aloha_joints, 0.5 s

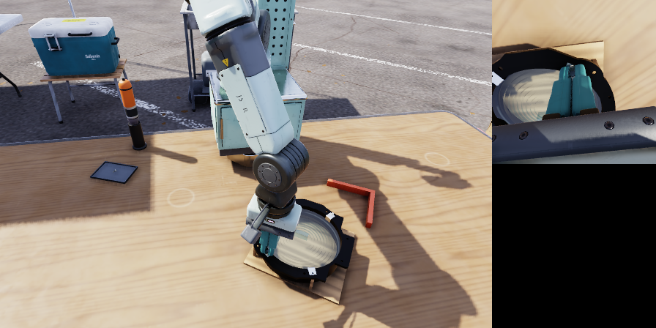R joints 25 55 29 110 -56 31 -104, 444 -57 67, -1 -2 -100, -53 -85 2, 6. Camera 814 -186 591, -77 16 -62, 18 98 2
[0.444, 0.965, 0.508, 1.928, -0.975, 0.539, -1.815, 0.06]

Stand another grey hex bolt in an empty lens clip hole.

[0.487, 0.981, 0.553, 1.945, -1.083, 0.554, -2.100, 0.00]
